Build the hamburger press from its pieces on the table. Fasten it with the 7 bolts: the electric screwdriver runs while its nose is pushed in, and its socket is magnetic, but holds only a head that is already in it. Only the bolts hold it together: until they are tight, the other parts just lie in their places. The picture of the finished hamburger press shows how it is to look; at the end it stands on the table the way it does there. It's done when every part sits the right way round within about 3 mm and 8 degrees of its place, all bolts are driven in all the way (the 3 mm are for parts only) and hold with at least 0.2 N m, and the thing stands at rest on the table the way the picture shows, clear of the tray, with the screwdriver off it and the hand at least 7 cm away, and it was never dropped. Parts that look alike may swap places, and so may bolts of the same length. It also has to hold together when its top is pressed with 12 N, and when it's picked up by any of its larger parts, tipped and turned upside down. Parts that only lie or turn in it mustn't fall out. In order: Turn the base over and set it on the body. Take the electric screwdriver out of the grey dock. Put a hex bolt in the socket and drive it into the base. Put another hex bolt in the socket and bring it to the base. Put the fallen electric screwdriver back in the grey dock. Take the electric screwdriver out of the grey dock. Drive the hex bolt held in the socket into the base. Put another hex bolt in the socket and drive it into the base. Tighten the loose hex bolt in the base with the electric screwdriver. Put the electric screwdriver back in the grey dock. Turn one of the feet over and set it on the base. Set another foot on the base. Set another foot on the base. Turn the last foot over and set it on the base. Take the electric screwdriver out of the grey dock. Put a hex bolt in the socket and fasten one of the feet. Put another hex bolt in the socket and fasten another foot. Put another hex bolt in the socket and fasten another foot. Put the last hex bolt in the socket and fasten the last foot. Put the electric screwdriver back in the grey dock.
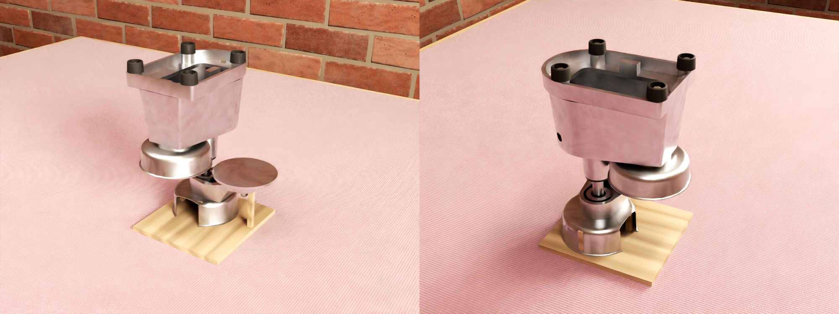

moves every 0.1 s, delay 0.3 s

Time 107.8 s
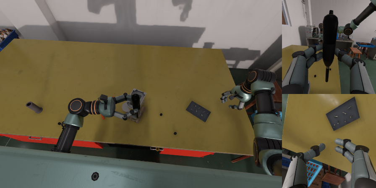C558 R625671336497600500468499595024t500482639i512523642m488523643e601612261 L495621309600500500500500400026t500521645i512478646m488478647e424630231

R481520503501519499500t500499499i500500499m500500499 L506517493
R488511501501512499500t500500499i500500499 L501515496500501500500
R495504499t500500499m500500499 L499511498
Rt500500499 L499507498
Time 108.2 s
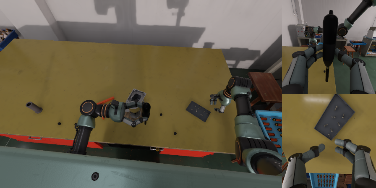C558 R615684338499600501506499600024t500481637i512522640m488523641e591617263 L502627303600500491491500400026t500521645i512478646m488478647e436631230

Ri500501499
Rt500500499
Ri500500499m500500499
hold
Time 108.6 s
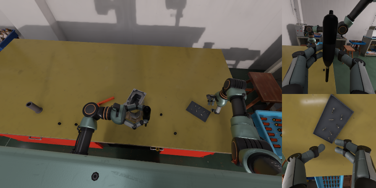C558 R614685338500600501511499599024t500482636i512522640m488522640e591618263 L502630303600500490490500400026t500521645i512478646m488478647e436631230

Rt500500499i500500499m500500499
Ri500500499m500500499
Rt500499499i500500499m500500499
Rt500499498i500500498m500500498
Rt500500498i500499497m500499497
Rt500517485i500481485m500481485
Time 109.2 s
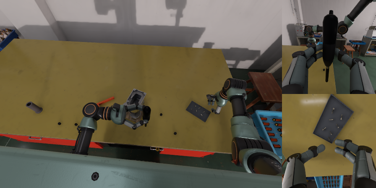C558 R614685338500600501510499599024t500482634i512522638m488522638e591618263 L502630303600500490490500400026t500521645i512478646m488478647e436631230

Rt500506497i500490494m500490494
Rt500502499i500494497
Rm500502502
hold
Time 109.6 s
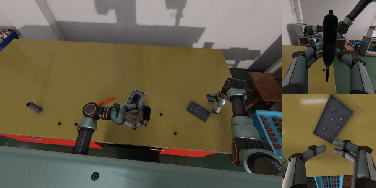C558 R614685338500600501510499599002t500492625i512510628m488510629e591618263 L502630303600500490490500400026t500521645i512478646m488478647e436631230

hold
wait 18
R499499499500498500500
R498501499500495500500
R497504499500489500500
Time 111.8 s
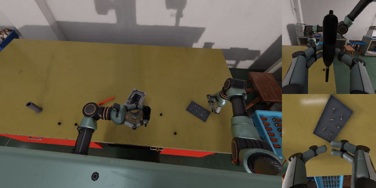C558 R614685338500600501510499599008t500487629i512512630m488512630e591618263 L502630303600500490490500400026t500521645i512478646m488478647e436631230

R496507499500481500500
R494509500500473500500
R493510501500467500500
R493511500500464500500
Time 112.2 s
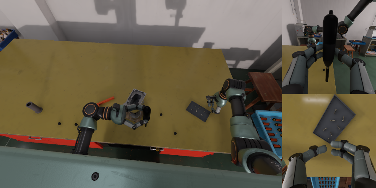C558 R613687338499600501495499600008t500487629i512512630m488512630e590618263 L502630303600500490490500400026t500521645i512478646m488478647e436631230

R492513499500464500500
R492513499500463500500
R493513499500463500500
R493512499500465500500
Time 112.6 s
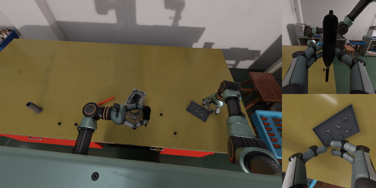C558 R610692339499600500448499586008t500487629i512512630m488512630e587618264 L502630303600500490490500400026t500521645i512478646m488478647e436631230

R493511499500468500500
R495508499501475500500
R497505499501482500500
R498503498500489500500
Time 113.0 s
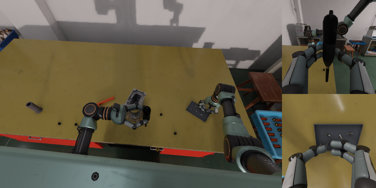C558 R608698339499600500414499551008t500487629i512512630m488512630e585619266 L502630303600500490490500400026t500521645i512478646m488478647e436631230

hold
hold
hold
hold
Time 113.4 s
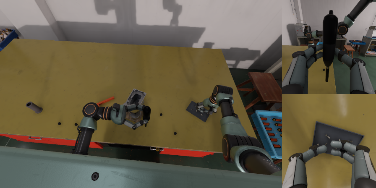C558 R607700339499600500406499535008t500487629i512512630m488512630e584619266 L502630303600500490490500400026t500521645i512478646m488478647e436631230

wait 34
R499500499
R498503498
R498507497500499500500
R498511496
R498514495501499500500
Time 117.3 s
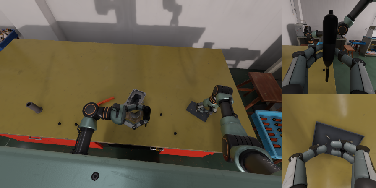C558 R607700339499600500406499535008t500487629i512512630m488512630e584619266 L502630303600500490490500400026t500521645i512478646m488478647e436631230

R498514496501499499500
R499512496
R499507498
R500503499
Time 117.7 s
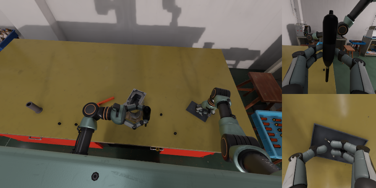C558 R606706338499600500406499533008t500487629i512512630m488512630e583619266 L502630303600500490490500400026t500521645i512478646m488478647e436631230

hold
hold
hold
hold
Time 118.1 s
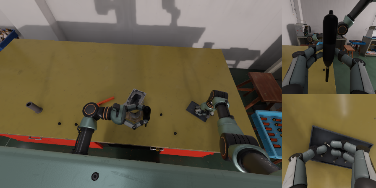C558 R606708338500600501406499533008t500487629i512512630m488512630e583619267 L502630303600500490490500400026t500521645i512478646m488478647e436631230

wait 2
R499499499
R499500499
Rt500502500i500499500m500499500
Rt500505500i500495500m500495500
R500500499t500505500
Rt500505500i500495500m500495500
Rt500504500i500495500m500495500
Rt500499500i500500501m500500501
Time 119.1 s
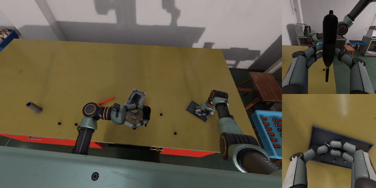C558 R606709338500600501406499533001t500491629i512509630m488509630e583619267 L502630303600500490490500400026t500521645i512478646m488478647e436631230

Rt500501499i500499499m500498499
Rt500503498i500497499m500497499
Rt500505497i500496498m500496498
Rt500504498
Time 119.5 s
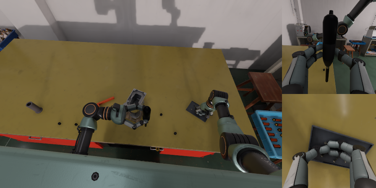C558 R607709338500600501406499533000t500492629i512505630m488505630e583619267 L503630303600500490490500400026t500521645i512478646m488478647e436631230

Rt500501500i500499500m500499500
R499500499
hold
Rt500502499
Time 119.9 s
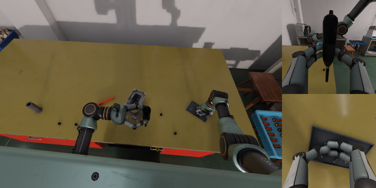C558 R607709338500600500406499533000t500494628i512504629m488503629e583619267 L502630303600500490490500400026t500521645i512478646m488478647e436631230

hold
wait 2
R499498499
R499496499
R499492499
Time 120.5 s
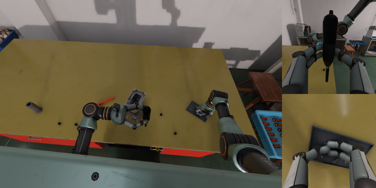C558 R607709338500600501406500533000t500494628i512504629m488504630e583618268 L503630303600500490490500400026t500521645i512478646m488478647e436631230

R500488499
R500487499
R500489499
R500492499
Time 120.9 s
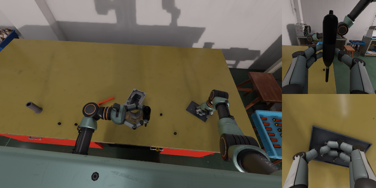C558 R606706338500600501406499533000t500494628i512504630m488504630e583619266 L502630303600500490490500400026t500521645i512478646m488478647e436631230

hold
hold
hold
hold
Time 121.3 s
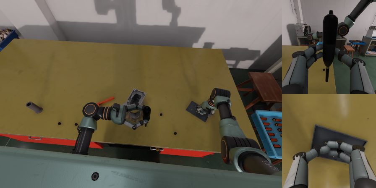C558 R607703338500600500406499533000t500494628i512504630m488504630e583620264 L502630303600500490490500400026t500521645i512478646m488478647e436631230

hold
hold
hold
hold
R499499499
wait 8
Lm500521492
R498498499499501501500
R493497498497504503500
R486496495495509507500
R477493491491515511500
R470490488487521514500
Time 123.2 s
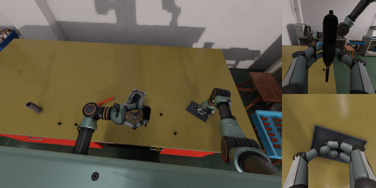C558 R606703338499600500406499534000t500494628i512504630m488504630e583619266 L502630303600500490490500400026t500521645i512478646m488478647e436631230

R462488485484526518500 L500499500
R457488482483529520500
R455487481482530522500
R456487482482530522500
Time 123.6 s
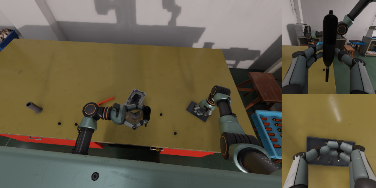C558 R595701334481597488418491556000t500495628i512504630m488504630e583617269 L502630303600500490490500400026t500521645i512478646m488478647e436631230

R457488482481531522500i500498499m500498499
R457489481481531522500t500502499
R456489481482530522500 L500499499
R454488481482531522500
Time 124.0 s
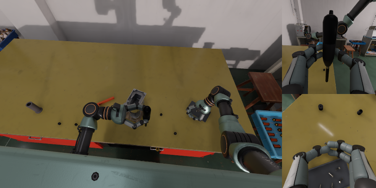C558 R575695326445582481453489588000t500495628i512504630m488504630e584619266 L503630303600500490490500400026t500521645i512478646m488478647e437631230

R455487481482530522500
R454487479482530522500
R453488479482530522500
R452489478482531522500
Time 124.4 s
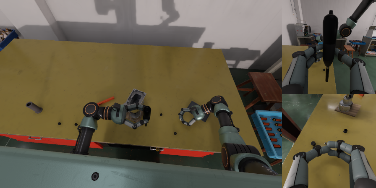C558 R556690319418557493496506600000t500495628i512504630m488504630e582625252 L503630303600500490490500400026t500521645i512478646m488478647e437631230

R454488478482532522500
R456488479482531522500 L500499499
R454488479482531522500 L502499499
R454489480483530521500t500502499 L504501499
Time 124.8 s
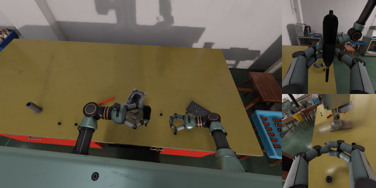C558 R536684313407531520531535589000t500495628i512504630m488504630e575630229 L503630304600500490490500400026t500521645i512478646m488478647e437631230

R458490481484527519500 L506504499
R466491484487521515500 L507506498
R477493489492514510500 L509508498
R486496493495509507500 L510510499
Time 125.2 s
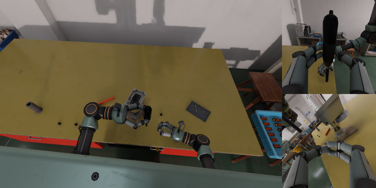C558 R518679306416513553547567558000t500495628i512503629m488504630e558629206 L504631304600500490490500400026t500521645i512478646m488478647e439631231

L509510499
L506509499
L503507499
L501505499
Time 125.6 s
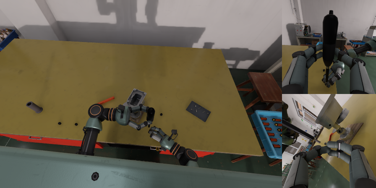C558 R510676303427509567546579540000t500495628i512503629m488504630e548625200 L508635304600500490490500400026t500521645i512478646m488478647e444631231

hold
L499501499
hold
R500499499
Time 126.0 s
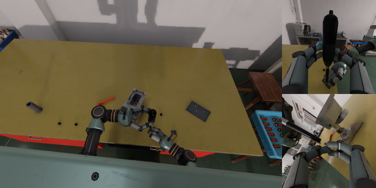C558 R510677303426509567546579541000t500495628i512503629m488504630e548625200 L509638303600500490490500400026t500521645i512478646m488478647e444631231

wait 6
Lt500477491
hold
hold
Lt500477490
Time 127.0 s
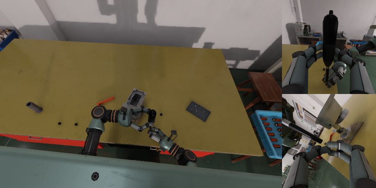C558 R510676303426509567546579541000t500495628i512503629m488504630e548625200 L509639303600500490490500400026t500521645i512478646m488478647e444631231

Lt500476490
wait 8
R499497499506500496500
R499495500514500491500
R499495500515499489500
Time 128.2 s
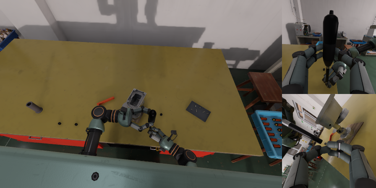C558 R510676303426509567546579541000t500495628i512503629m488504630e548625200 L509639303600500490490500400026t500522646i512479646m488478646e444631231

R500497500512499491500 Lm500520493
R501498500507499494500
R501497500502500498500
R500496499493501507500
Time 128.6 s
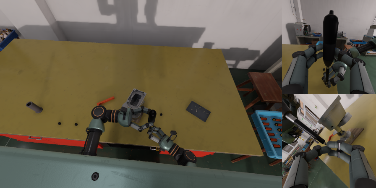C558 R509675303427507568554565553000t500495628i512503629m488504630e548625199 L509639303600500490490500400026t500522646i512479646m488478646e444631231

R498497497482502517500
R498498497483501516500
R499499498 Li500520493
R500501499500500501500
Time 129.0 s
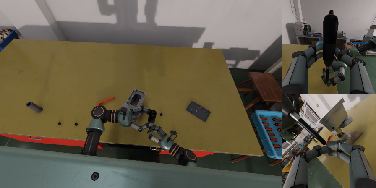C558 R510674303427506568552569550000t500495628i512503629m488504630e548625199 L509639303600500490490500400026t500522646i512479646m488478646e444631231

R500504499
R500504499t500502499
hold
hold
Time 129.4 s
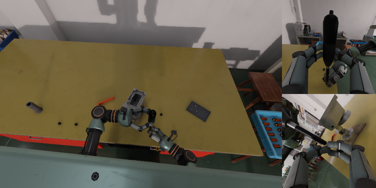C558 R509674303427505568545579542000t500495628i512503629m488504630e548625199 L509639303600500490490500400026t500522646i512479646m488478646e444631231

Ri500498499
hold
R500500499
Rt500499500i500502500m500501500
Rt500494501i500507501m500507501
Rt500490502i500510501m500510501
Rt500491501i500509501
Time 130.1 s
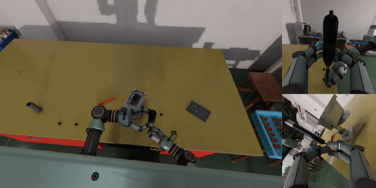C558 R509675303427505568545579542000t500495629i512503630m488504630e548625199 L509639303600500490490500400026t500522646i512479646m488478646e444631231

Rt500495500
Lt500476489
hold
hold
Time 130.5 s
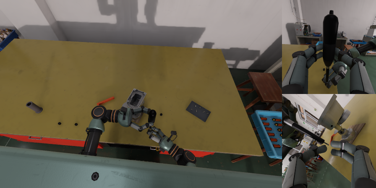C558 R509675303427505568545579542011t500485630i512513631m488513631e548625199 L509639303600500490490500400026t500522646i512479646m488478646e444631231

hold
hold
hold
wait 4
R500500499 L500498499
